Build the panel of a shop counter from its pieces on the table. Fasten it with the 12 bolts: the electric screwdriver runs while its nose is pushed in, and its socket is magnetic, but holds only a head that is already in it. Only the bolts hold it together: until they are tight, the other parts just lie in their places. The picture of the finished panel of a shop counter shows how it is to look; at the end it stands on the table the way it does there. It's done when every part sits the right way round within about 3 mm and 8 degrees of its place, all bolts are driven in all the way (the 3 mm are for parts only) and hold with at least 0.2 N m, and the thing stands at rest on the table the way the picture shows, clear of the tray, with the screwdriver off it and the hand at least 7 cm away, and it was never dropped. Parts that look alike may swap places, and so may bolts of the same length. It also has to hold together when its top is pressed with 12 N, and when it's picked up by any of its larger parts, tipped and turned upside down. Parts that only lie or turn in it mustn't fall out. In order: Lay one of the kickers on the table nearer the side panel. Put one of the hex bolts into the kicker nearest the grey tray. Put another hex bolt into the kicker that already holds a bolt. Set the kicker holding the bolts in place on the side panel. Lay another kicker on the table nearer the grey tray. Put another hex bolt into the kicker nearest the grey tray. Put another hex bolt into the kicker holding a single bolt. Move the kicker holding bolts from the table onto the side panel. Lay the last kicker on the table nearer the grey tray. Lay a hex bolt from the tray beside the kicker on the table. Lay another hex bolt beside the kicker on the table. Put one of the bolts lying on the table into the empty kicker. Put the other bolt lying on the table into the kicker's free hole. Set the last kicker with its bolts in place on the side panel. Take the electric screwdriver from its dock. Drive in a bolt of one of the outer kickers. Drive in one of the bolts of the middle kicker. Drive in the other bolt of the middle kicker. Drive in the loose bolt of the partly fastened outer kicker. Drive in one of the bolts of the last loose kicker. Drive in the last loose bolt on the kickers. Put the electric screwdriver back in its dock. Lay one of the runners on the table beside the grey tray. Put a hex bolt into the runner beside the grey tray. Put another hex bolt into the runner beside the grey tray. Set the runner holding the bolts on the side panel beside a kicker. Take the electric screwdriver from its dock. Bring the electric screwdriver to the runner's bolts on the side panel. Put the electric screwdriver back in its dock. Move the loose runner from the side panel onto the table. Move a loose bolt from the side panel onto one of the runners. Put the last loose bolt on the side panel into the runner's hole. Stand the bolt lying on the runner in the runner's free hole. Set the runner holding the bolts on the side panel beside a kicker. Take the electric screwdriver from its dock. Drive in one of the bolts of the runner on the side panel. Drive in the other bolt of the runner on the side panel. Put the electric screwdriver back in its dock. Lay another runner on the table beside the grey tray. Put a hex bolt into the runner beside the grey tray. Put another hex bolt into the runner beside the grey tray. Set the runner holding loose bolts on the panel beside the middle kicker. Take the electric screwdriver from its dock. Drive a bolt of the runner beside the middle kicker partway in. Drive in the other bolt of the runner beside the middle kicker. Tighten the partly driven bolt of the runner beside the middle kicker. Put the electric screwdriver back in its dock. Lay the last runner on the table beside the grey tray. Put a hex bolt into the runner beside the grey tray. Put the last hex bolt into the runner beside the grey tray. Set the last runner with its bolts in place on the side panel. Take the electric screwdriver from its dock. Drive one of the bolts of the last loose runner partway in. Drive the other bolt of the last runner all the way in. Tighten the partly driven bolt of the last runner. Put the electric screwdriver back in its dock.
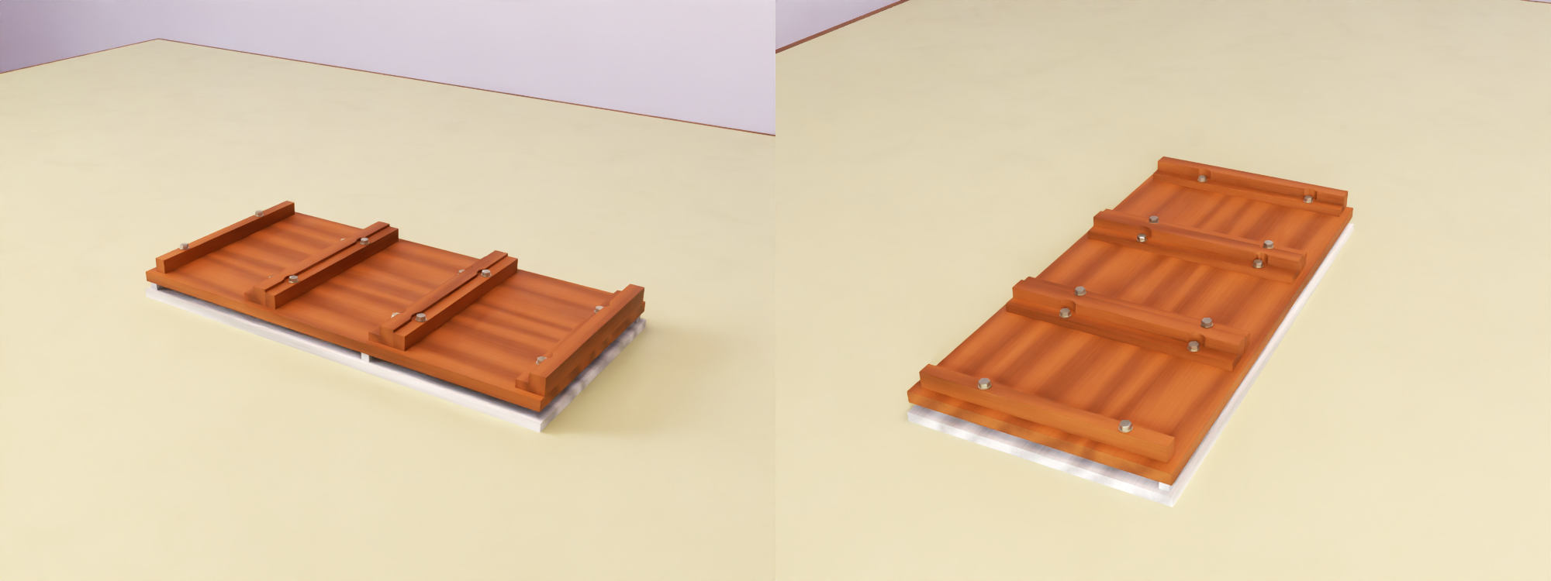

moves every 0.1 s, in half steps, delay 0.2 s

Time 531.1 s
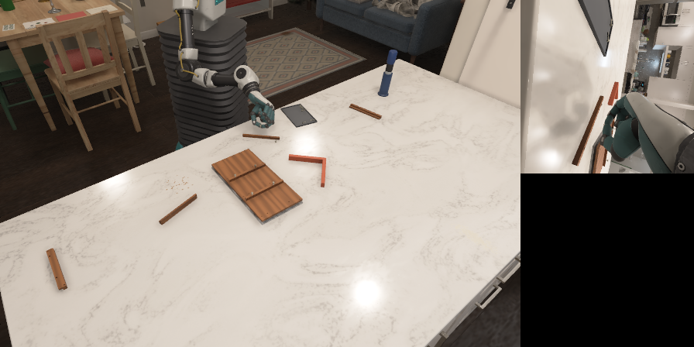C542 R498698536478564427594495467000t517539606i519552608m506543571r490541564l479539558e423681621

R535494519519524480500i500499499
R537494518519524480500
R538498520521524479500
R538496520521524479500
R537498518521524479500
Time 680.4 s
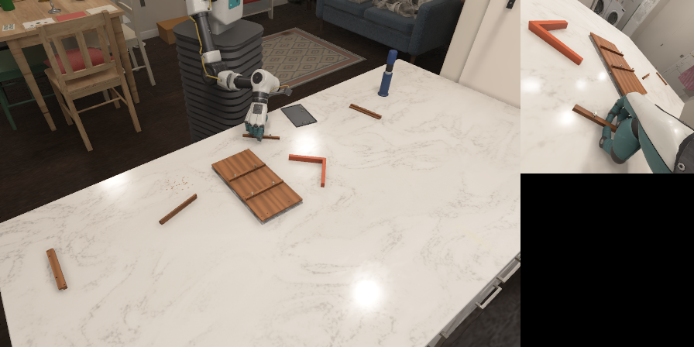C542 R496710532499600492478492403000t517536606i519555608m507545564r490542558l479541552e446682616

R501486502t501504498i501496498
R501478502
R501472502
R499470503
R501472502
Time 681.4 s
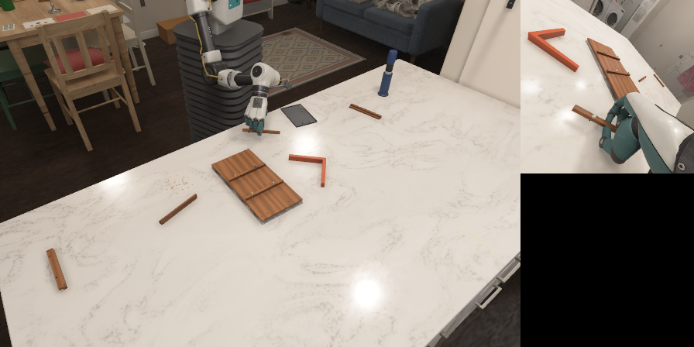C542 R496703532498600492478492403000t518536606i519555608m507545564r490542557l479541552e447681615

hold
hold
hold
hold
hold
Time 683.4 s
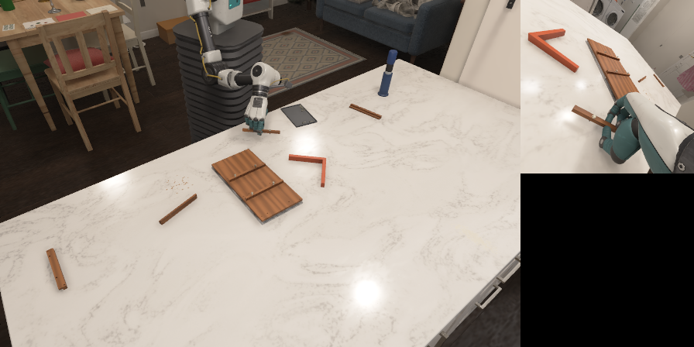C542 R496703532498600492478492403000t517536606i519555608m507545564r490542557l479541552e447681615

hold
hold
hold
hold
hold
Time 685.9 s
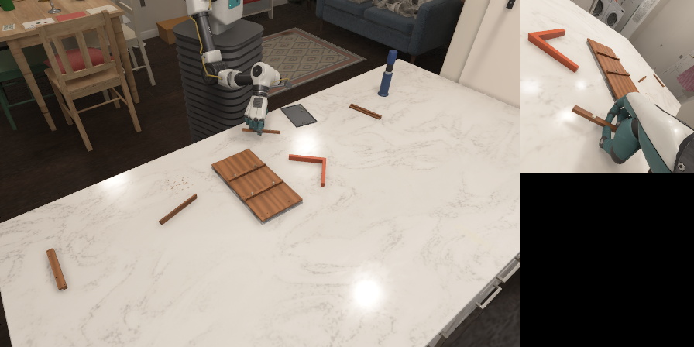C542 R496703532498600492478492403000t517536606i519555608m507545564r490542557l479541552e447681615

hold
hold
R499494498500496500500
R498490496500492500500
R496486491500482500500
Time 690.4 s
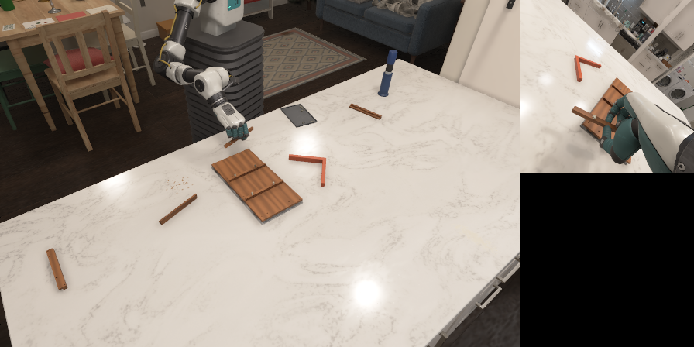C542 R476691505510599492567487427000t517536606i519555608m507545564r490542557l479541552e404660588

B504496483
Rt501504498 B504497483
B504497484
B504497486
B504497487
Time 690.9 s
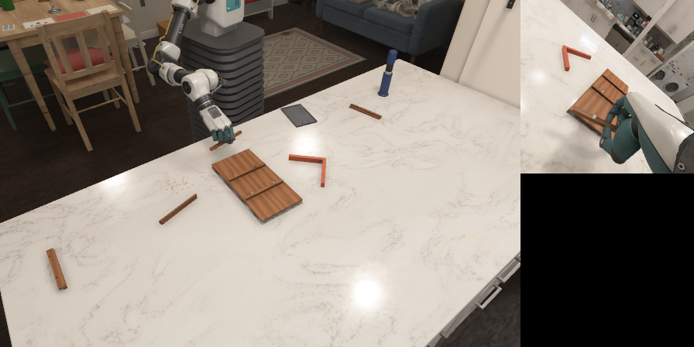C542 R465691500510599491562487422000t517536606i519555608m507545564r490542557l479541552e399660588

B503498488
B503498490
B502498492
B501498494
B501499496
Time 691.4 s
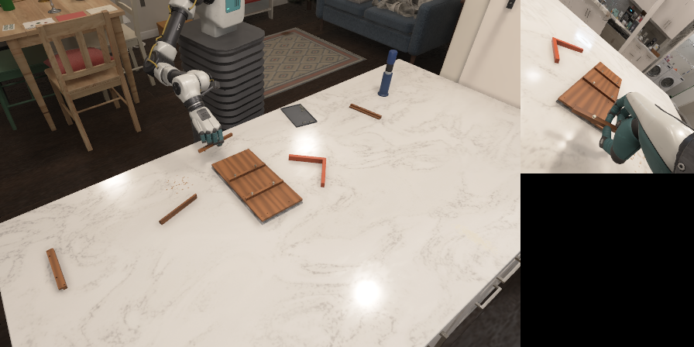C542 R457691498509599491559487420000t517536606i519555608m507545564r490542557l479541552e395660588

hold
R501496502 B501500498
B501499496
B502499493
B502498491
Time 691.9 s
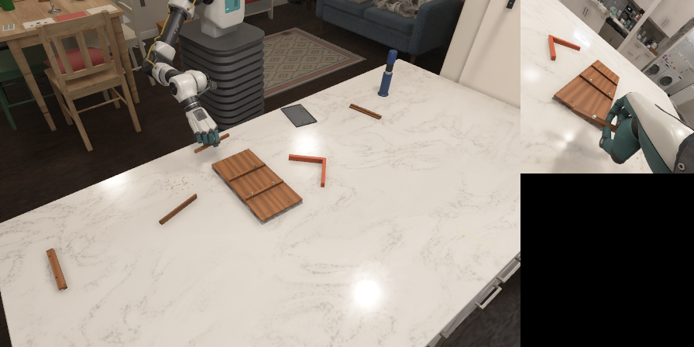C542 R454691497509599491557487419000t517536606i519555608m507545564r490542557l479541552e394660588

B503497488
B504497486
B504497484
B504497483
B505496483
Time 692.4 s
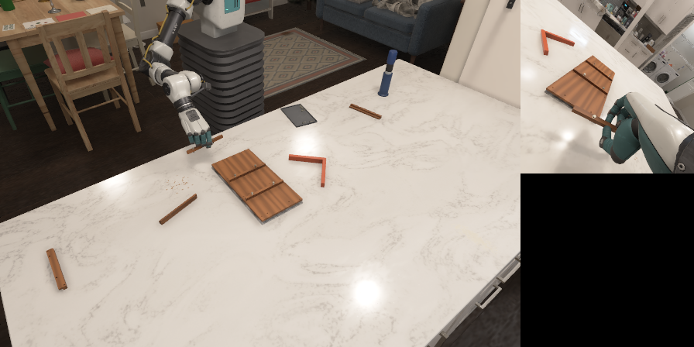C542 R447691495509599491554487417000t517536606i519555608m507545564r490542557l479541552e390660589

B505496483
B504497484
B504497486
B503497488
B503498490
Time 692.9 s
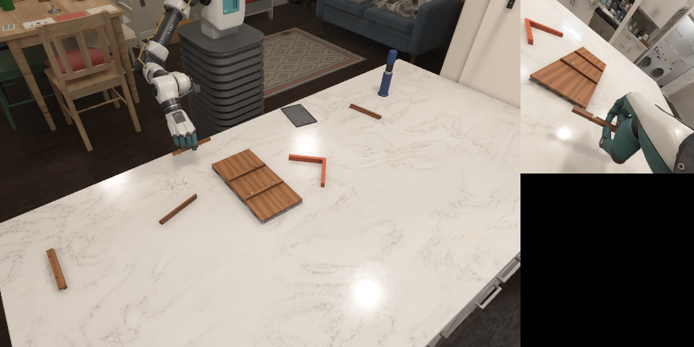C542 R435691493508599490549487414000t517536606i519555608m507545564r490542557l479541552e385660590

B502499493
B501499495
hold
hold
hold
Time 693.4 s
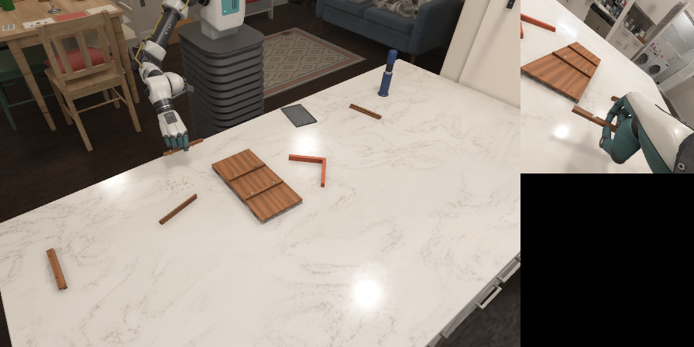C542 R431691492508599490546487412000t517536606i519555608m507545564r490542557l479541552e383660590

hold
hold
hold
hold
hold
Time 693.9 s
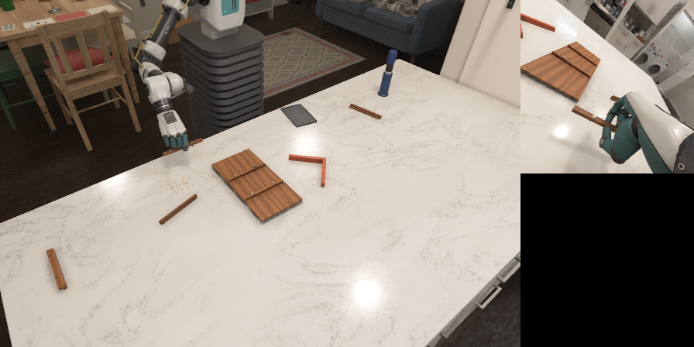C542 R431691492508599490547487412000t517536606i519555608m507545564r490542557l479541552e383660590

hold
hold
hold
hold
hold
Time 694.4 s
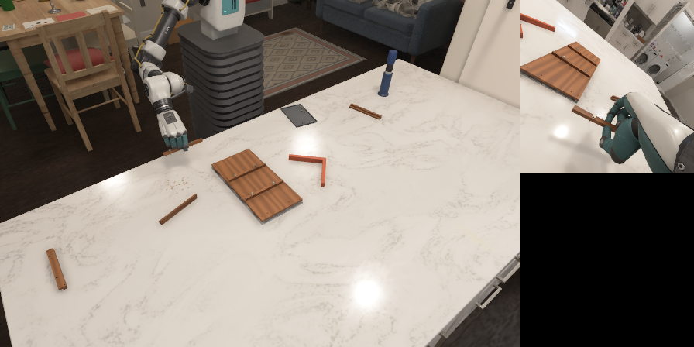C542 R431691492508599490547487412000t517536606i519555608m507545564r490542557l479541552e383660590

hold
hold
hold
hold
hold
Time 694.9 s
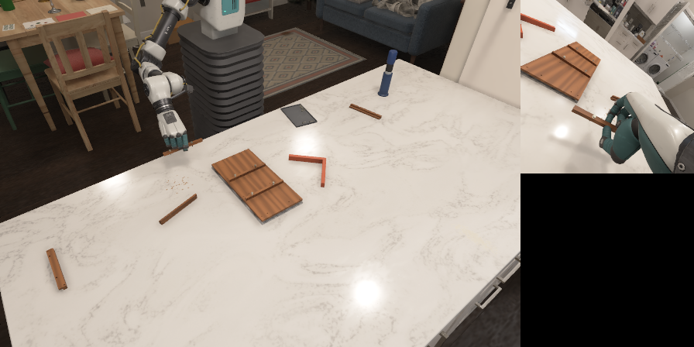C542 R431691492508599490547487412000t517536606i519555608m507545564r490542557l479541552e383660590

hold
R501502502
R503510501
R505520502
R505526502
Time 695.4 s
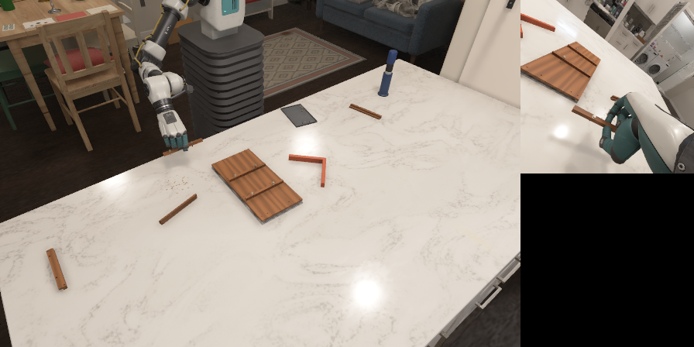C542 R431692492508599490547487412000t517536606i519555608m507545564r490542557l479541552e383661590

R504526503500498500500
R503520501
R504512503
R502502504
hold
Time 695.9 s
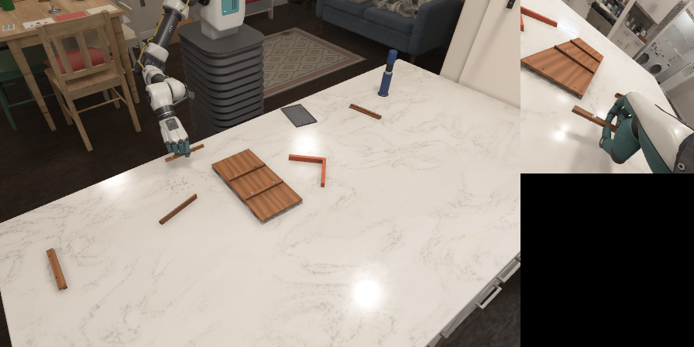C542 R432698492508599490547487413000t517536606i519555608m507545564r490542557l479541552e386663591

hold
hold
R501496502
hold
hold
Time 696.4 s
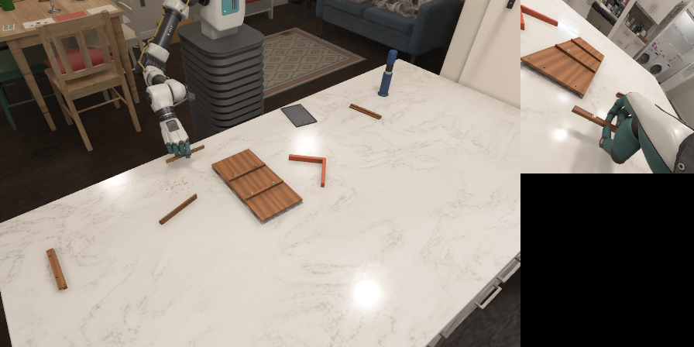C542 R432698492508599490547487413000t517536606i519555608m507545564r490542557l479541552e386663591

hold
hold
hold
hold
hold
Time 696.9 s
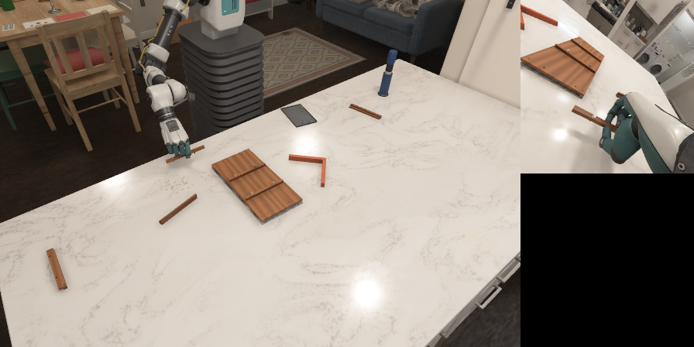C542 R432698492508599490547487413000t517536606i519555608m507545564r490542557l479541552e386663591

hold
hold
hold
hold
hold
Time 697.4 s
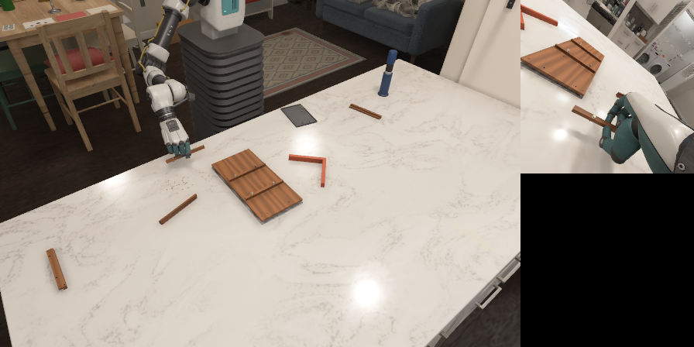C542 R432698492508599490547487413000t517536606i519555608m507545564r490542557l479541552e386663591

hold
hold
hold
hold
hold
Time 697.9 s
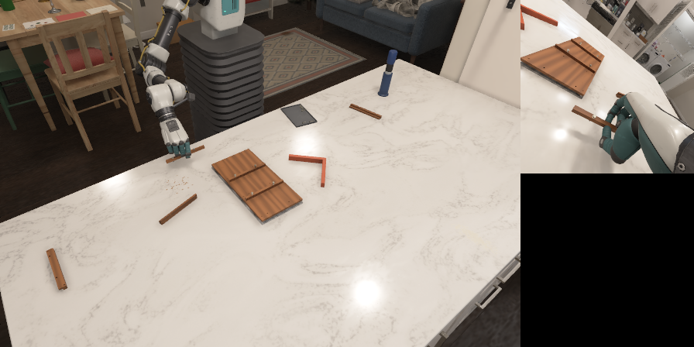C542 R432698492508599490547487413000t517536606i519555608m507545564r490542557l479541552e386663591

hold
hold
hold
hold
hold
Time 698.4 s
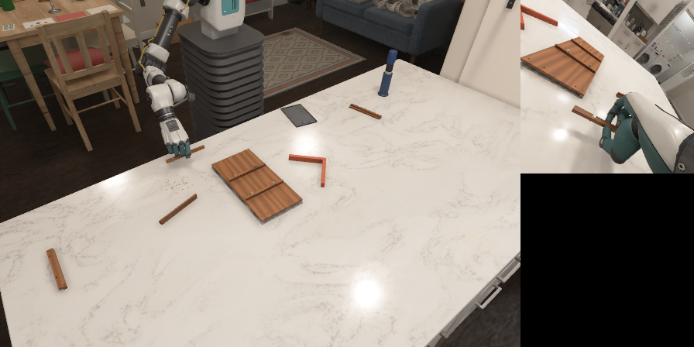C542 R432698492508599490547487413000t517536606i519555608m507545564r490542557l479541552e386663591

hold
hold
hold
hold
hold
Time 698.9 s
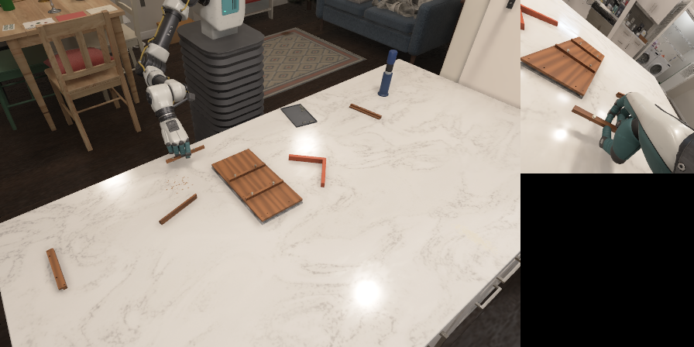C542 R432698492508599490547487413000t517536606i519555608m507545564r490542557l479541552e386663591

hold
hold
hold
hold
hold
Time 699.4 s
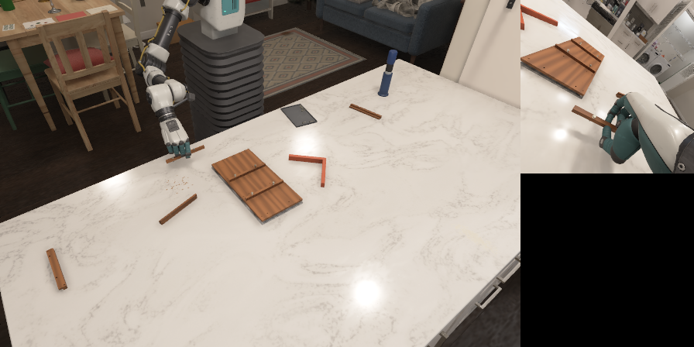C542 R432698492508599490547487413000t517536606i519555608m507545564r490542557l479541552e386663591

hold
hold
hold
hold
hold
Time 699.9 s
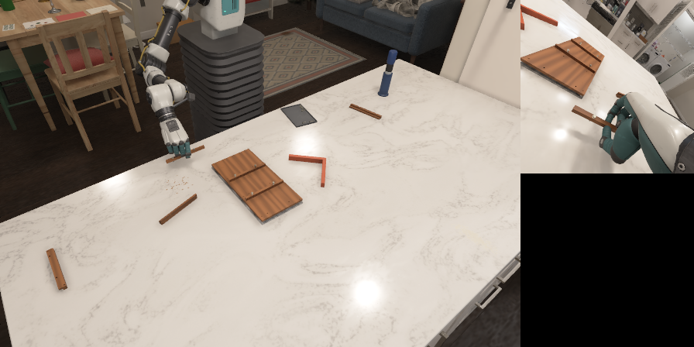C542 R432698492508599490547487413000t517536606i519555608m507545564r490542557l479541552e386663591

hold
hold
hold
hold
hold
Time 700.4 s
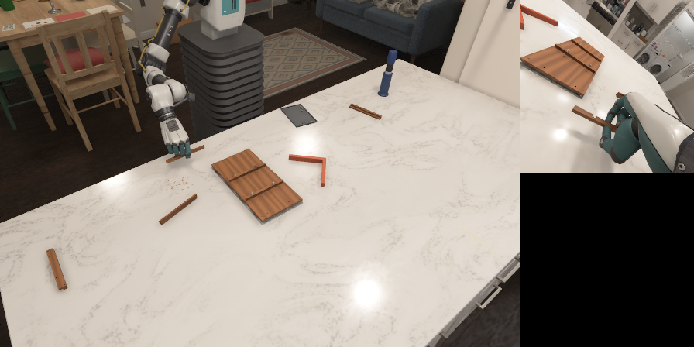C542 R432698492508599490547487413000t517536606i519555608m507545564r490542557l479541552e386663591

hold
hold
hold
hold
hold
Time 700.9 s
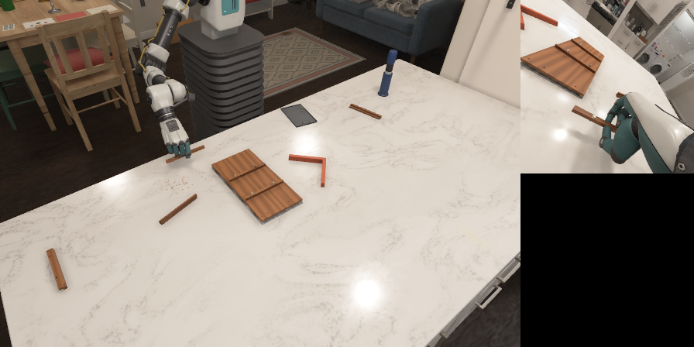C542 R432698492508599490547487413000t517536606i519555608m507545564r490542557l479541552e386663591

hold
hold
hold
hold
hold
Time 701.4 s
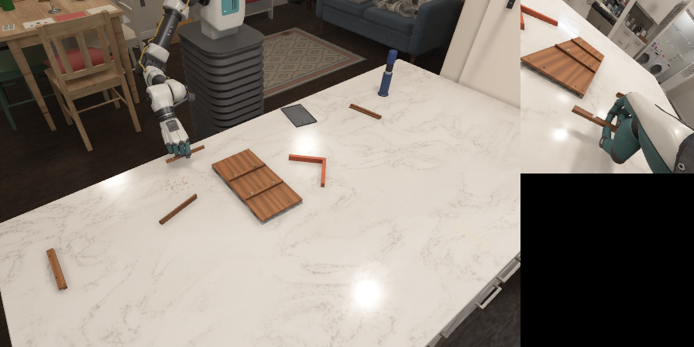C542 R432698492508599490547487413000t517536606i519555608m507545564r490542557l479541552e386663591

hold
hold
hold
hold
hold
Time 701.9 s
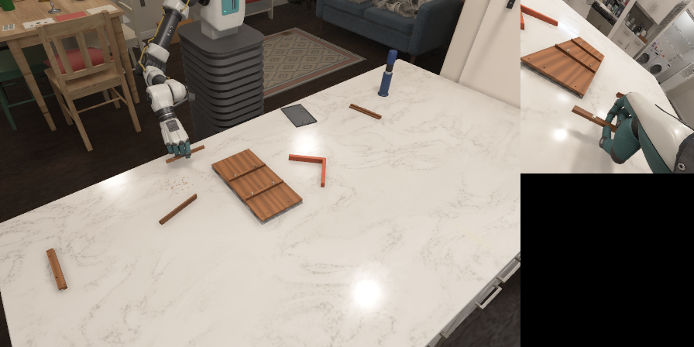C542 R432698492508599490547487413000t517536606i519555608m507545564r490542557l479541552e386663591

hold
hold
hold
hold
hold
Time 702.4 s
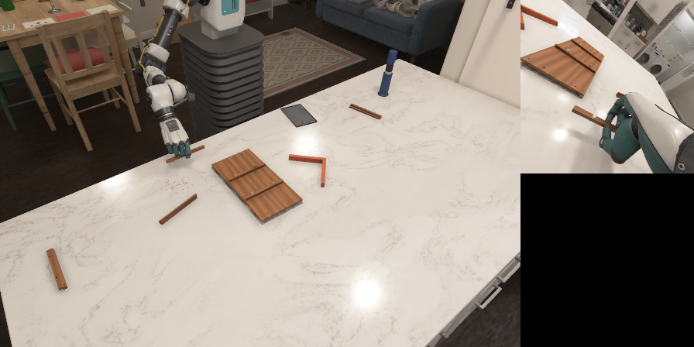C542 R432698492508599490547487413000t517536606i519555608m507545564r490542557l479541552e386663591

hold
hold
hold
hold
hold
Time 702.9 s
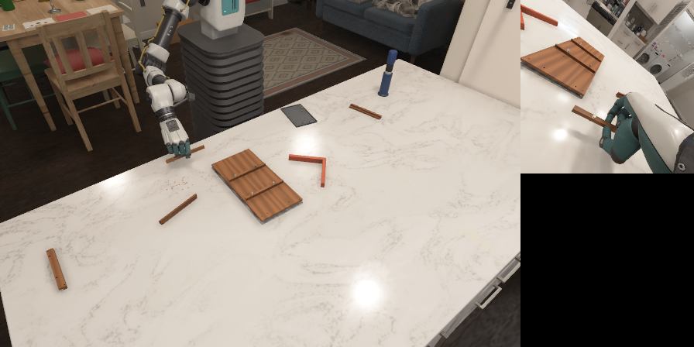C542 R432698492508599490547487413000t517536606i519555608m507545564r490542557l479541552e386663591

hold
hold
hold
hold
hold
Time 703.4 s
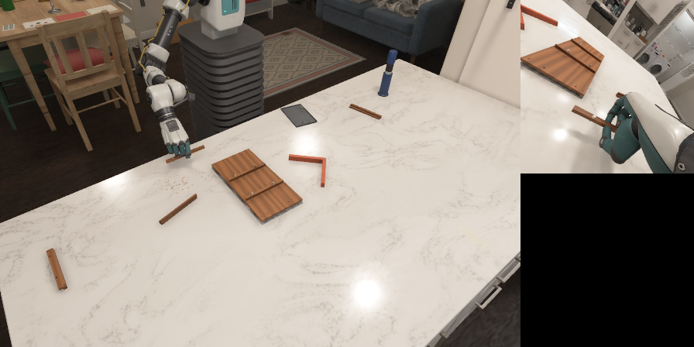C542 R432698492508599490547487413000t517536606i519555608m507545564r490542557l479541552e386663591

hold
hold
hold
hold
hold
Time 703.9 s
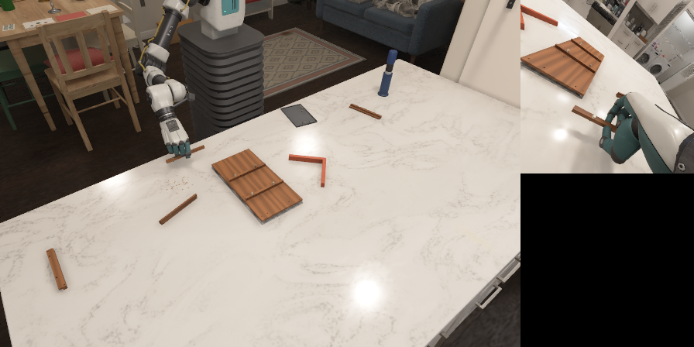C542 R432698492508599490547487413000t517536606i519555608m507545564r490542557l479541552e386663591

hold
hold
hold
hold
hold
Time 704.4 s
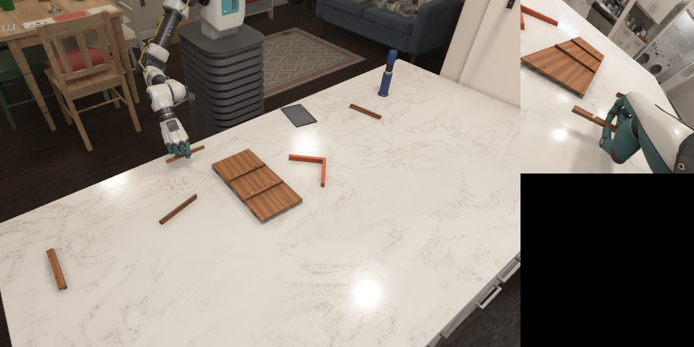C542 R432698492508599490547487413000t517536606i519555608m507545564r490542557l479541552e386663591

hold
hold
hold
hold
hold
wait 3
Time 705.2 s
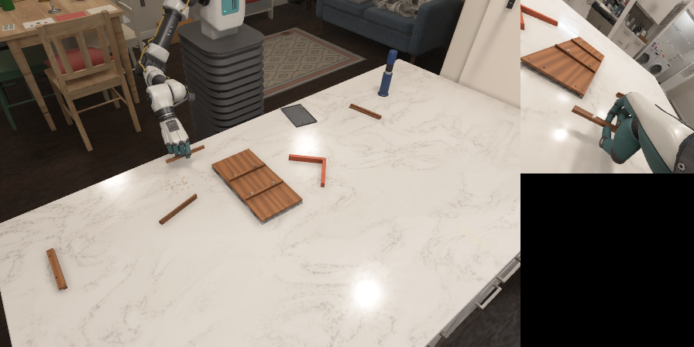C542 R432698492508599490547487413000t517536606i519555608m507545564r490542557l479541552e386663591

hold
hold
hold
hold
hold
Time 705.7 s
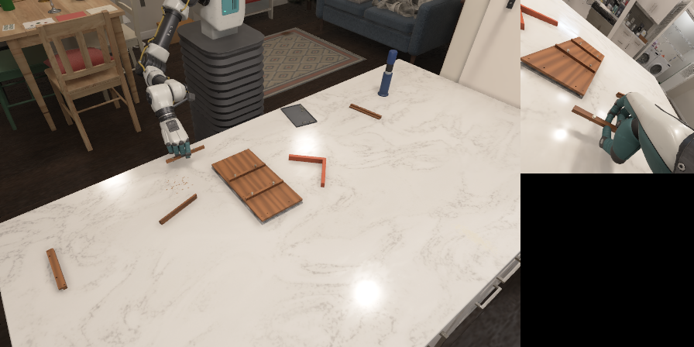C542 R432698492508599490547487413000t517536606i519555608m507545564r490542557l479541552e386663591

hold
hold
hold
hold
hold
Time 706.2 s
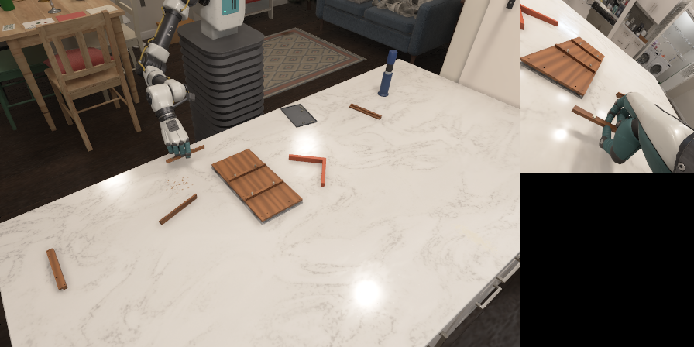C542 R432698492508599490547487413000t517536606i519555608m507545564r490542557l479541552e386663591

hold
hold
hold
hold
R509496505
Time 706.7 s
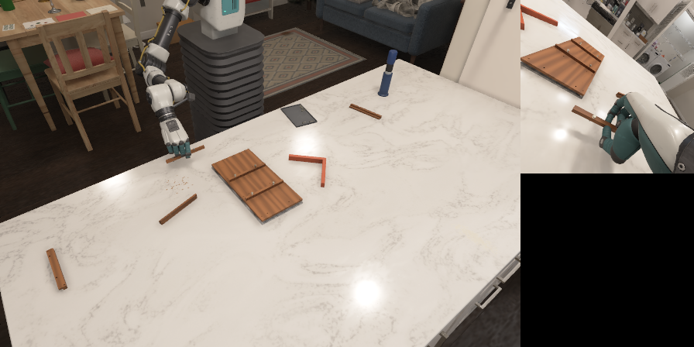C542 R432698492508599490547487413000t517536606i519555608m507545564r490542557l479541552e386663591

R520496506
R541498507
R560498510
R573500510
R578500510500498500500
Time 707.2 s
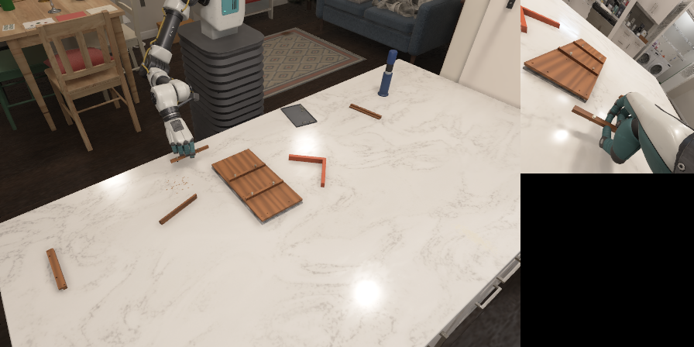C542 R439699493508599490547487413000t517536606i519555608m507545564r490542557l479541552e393667592

R578504510
R578504510t501504499
R579504509
R578500510498498501500
R569502512t501504498
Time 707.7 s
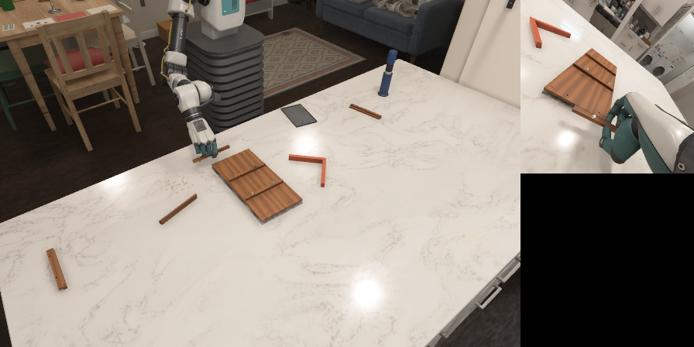C542 R458700495508599490548488413000t517536606i519555608m507545564r490542557l479541552e412673592

R563504513
R544506510
R527508505
R510508502
R503506501
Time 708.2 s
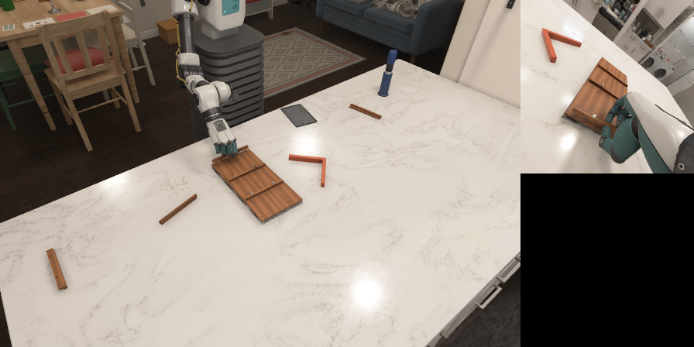C542 R471703496508599490549487414000t518536606i519555608m507545564r490542557l479541552e424675594

R500504500
hold
hold
R501496502
hold
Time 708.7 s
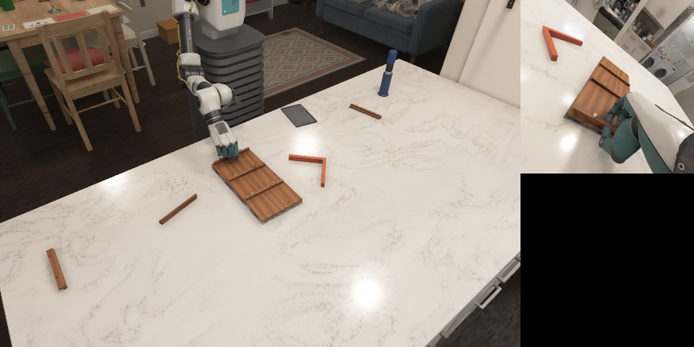C542 R471704496508599490549487414000t518536606i519555608m507545564r490542557l479541552e425675594

hold
R498498501
hold
R498498501
R501498502
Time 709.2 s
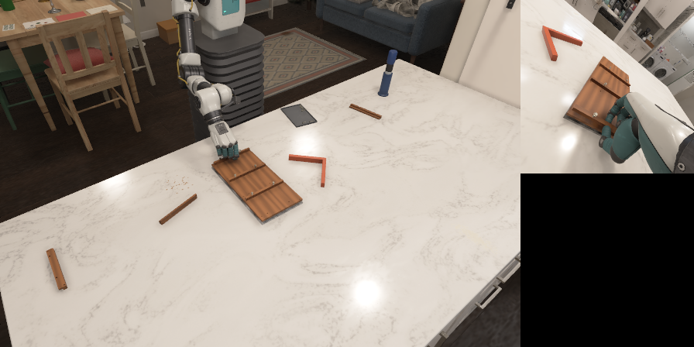C542 R471705496508599490549487414000t518536606i519554608m507545564r490542557l479541552e425675594

R501500502
Rt500504498
hold
hold
hold
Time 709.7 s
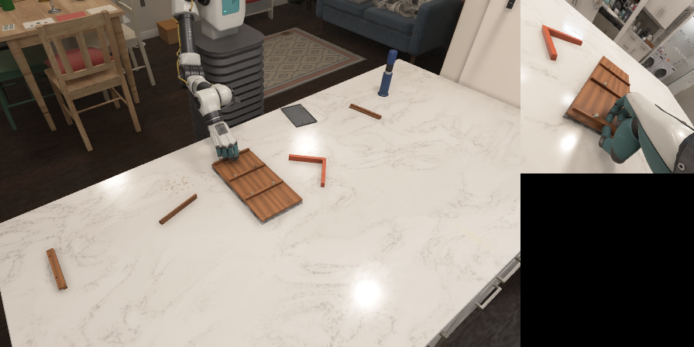C542 R471705496508599490549487414000t518536606i519554608m507545564r490542557l479541552e425675594

hold
hold
hold
hold
hold
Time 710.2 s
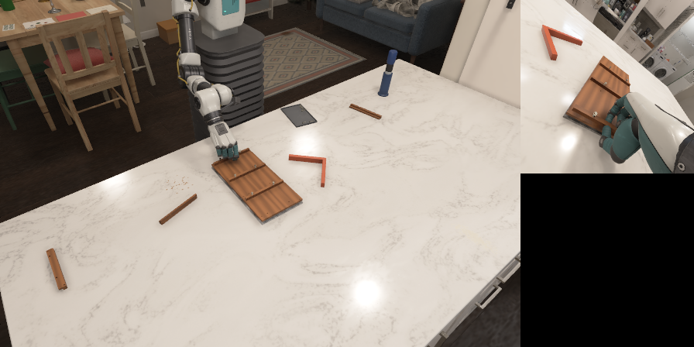C542 R471705496508599490549487414000t518536606i519554608m507545564r490542557l479541552e425675594

hold
hold
hold
hold
hold
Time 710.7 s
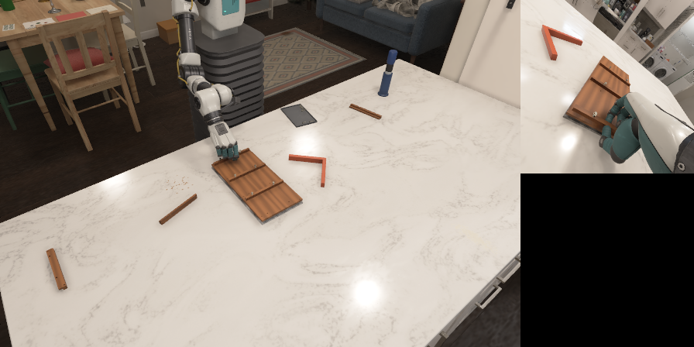C542 R471705496508599490549487414000t518536606i519554608m507545564r490542557l479541552e425675594

hold
hold
hold
hold
hold
